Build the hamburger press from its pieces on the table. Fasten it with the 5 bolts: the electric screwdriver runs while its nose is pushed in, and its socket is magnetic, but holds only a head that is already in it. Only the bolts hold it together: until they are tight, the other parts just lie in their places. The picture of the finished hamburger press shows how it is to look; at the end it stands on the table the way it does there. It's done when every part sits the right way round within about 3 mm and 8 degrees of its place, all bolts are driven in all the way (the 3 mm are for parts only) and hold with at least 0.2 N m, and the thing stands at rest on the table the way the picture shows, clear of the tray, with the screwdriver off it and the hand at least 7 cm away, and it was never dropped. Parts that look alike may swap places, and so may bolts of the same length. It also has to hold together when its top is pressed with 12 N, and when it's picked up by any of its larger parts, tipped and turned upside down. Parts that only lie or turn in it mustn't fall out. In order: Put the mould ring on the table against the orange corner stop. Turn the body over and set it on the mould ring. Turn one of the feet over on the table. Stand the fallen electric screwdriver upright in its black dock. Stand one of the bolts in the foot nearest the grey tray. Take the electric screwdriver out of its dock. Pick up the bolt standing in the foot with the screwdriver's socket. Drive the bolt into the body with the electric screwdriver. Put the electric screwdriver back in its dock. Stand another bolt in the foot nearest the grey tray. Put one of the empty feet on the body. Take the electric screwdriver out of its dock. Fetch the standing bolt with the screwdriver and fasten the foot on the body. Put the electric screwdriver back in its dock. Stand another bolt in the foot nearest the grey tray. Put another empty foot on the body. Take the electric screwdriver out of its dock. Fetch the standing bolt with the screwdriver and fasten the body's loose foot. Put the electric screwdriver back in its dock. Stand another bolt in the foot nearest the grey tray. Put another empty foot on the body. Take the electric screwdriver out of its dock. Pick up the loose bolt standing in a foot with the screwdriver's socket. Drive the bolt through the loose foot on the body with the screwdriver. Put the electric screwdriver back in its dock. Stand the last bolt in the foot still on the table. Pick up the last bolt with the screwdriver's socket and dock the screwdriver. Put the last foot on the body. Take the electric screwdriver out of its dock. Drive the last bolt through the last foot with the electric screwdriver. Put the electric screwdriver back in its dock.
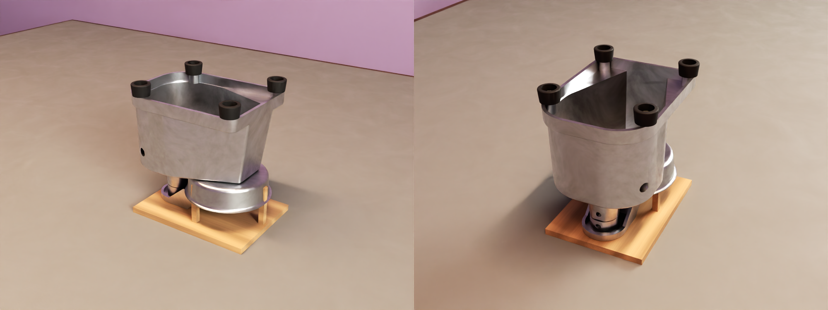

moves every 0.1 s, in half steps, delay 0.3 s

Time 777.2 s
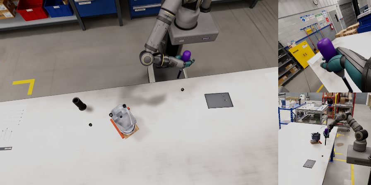C562 R557653375575528561563500422000t513542602i517566606m503544604e542595417

R542580482498478501500
R532568483
R521552489
R511532494
